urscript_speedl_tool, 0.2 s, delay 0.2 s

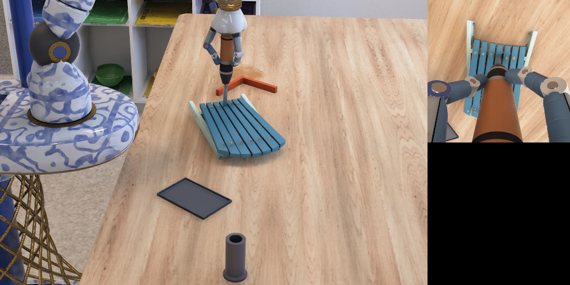R 36 715 1748, -3 100 6, 100 3 -6, 30, tips 0 -25 145, 24 4 145, -10 17 142. Base. Camera 903, 0 48 88, 100 0 0

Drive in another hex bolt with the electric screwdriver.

speedl(in_tool([0.000, 0.000, 0.000, 0.00, 0.00, 0.00]), a=5)
rq_move(229)
set_thumb([0.000, 0.000, 0.000])
set_index([0.006, 0.003, 0.006])
set_middle([0.000, 0.000, 0.000])
set_base([0.000, 0.000, 0.00])
